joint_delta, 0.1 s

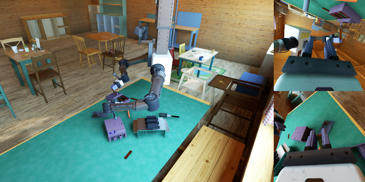R joints 71 12 -95 114 0 -57 -83, 460 166 213, 65 70 -29, 64 -71 -29, 18. L joints 55 81 -68 92 149 -97 82, 370 430 223, -37 -84 -39, 93 -34 -14, 34. Torso joints 304. Base. Camera 203 1525 1024, 2 -85 -53, -100 -2 0

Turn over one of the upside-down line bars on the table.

R447482512491361553515483 L534440447489530523507500 T495 B500500500
